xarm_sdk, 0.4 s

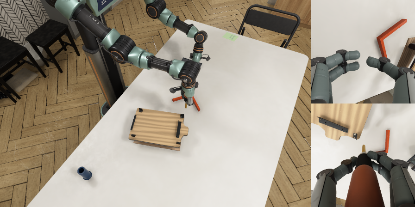R 621 -158 243, -4 14 -99, -70 70 13, 18, tips 0 -18 145, 12 16 146, -12 18 145. L 531 137 86, 10 -47 -88, 30 -83 48, 11, tips 0 14 130, 12 -13 131, -12 -14 130. Base. Camera 828 -720 1088, -32 45 -83, 86 52 -5
right.set_servo_cartesian([620.7, -158.5, 243.3, 172.6, 4.0, -135.6])
right.set_gripper_position(123)
right.move_thumb(0.0, -18.3, 145.4)
right.move_index(11.5, 16.0, 146.2)
right.move_middle(-11.5, 18.2, 145.5)
left.set_servo_cartesian([531.5, 136.6, 85.8, 151.5, 3.4, 17.9])
left.set_gripper_position(74)
left.move_thumb(0.0, 14.5, 129.5)
left.move_index(11.5, -13.4, 130.6)
left.move_middle(-11.5, -13.7, 130.4)
base.move(0.0, 0.0, 0.0)

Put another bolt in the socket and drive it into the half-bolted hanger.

right.set_servo_cartesian([623.6, -182.0, 232.7, 178.3, 0.2, -135.0])
right.set_gripper_position(22)
right.move_thumb(0.0, 14.1, 127.9)
right.move_index(11.5, -7.0, 136.2)
right.move_middle(-11.5, -9.0, 131.6)
left.set_servo_cartesian([494.6, 227.8, 58.6, 170.5, 8.0, 51.2])
left.set_gripper_position(77)
left.move_thumb(0.0, 13.9, 129.9)
left.move_index(11.5, -13.5, 130.7)
left.move_middle(-11.5, -13.8, 130.3)
